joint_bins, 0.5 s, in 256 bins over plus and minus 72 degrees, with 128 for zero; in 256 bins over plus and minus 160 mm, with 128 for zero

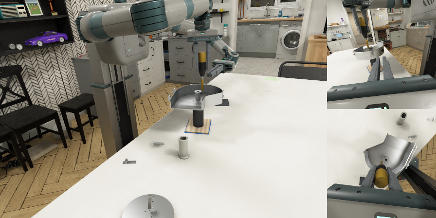R joints 95 19 -87 110 -84 92 -25, 509 -3 302, -1 1 -100, -89 -46 0, 36. L joints 51 67 -80 99 -18 63 -111, 458 219 201, -17 -97 -15, -99 17 0, 10. Torso joints 750. Base. Camera 925 -927 563, -52 74 -42, 83 55 -8

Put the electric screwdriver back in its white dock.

132 150 127 136 132 129 156 0 128 128 128 128 128 128 128 20 127 128 128 128
